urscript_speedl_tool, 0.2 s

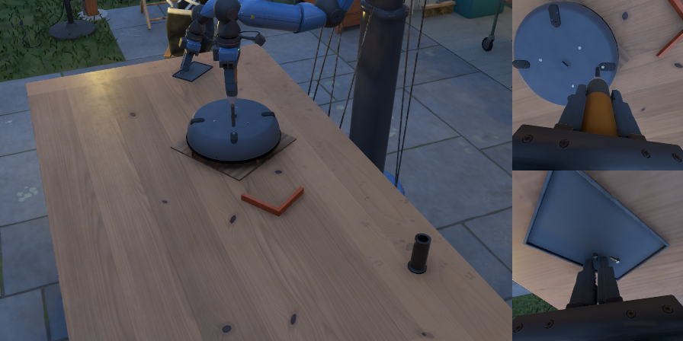R -294 1073 2181, -34 94 -9, 27 0 -96, 9. L -79 826 1569, 2 100 0, -10 0 -100, 34. Base. Camera 1855, -1 59 81, 100 1 0

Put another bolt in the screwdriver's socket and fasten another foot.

speedl(in_tool([0.005, 0.003, 0.014, 0.00, 0.00, 0.00]), a=5) # right
rq_move(255) # right
speedl(in_tool([0.000, 0.000, 0.000, 0.00, 0.00, 0.00]), a=5) # left
rq_move(195) # left
set_base([0.000, 0.000, 0.00])
